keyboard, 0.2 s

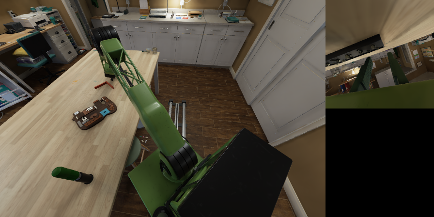R -536 679 1094, -25 41 88, -97 -11 -22, 40. Base. Camera 710, 0 78 63, 100 0 0

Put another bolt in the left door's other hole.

> a1 f2 q1 x30
